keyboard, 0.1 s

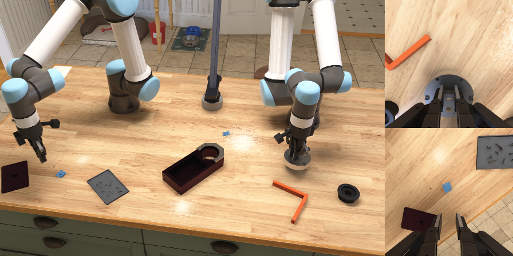R -547 884 930, 1 100 1, 63 0 -78, 26. L 374 938 987, 1 100 0, -35 0 94, 17. Camera 1025, -1 64 77, 100 1 0

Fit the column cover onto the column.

R> a19 f10 w3 e2 L> a21 f1 w2 x17
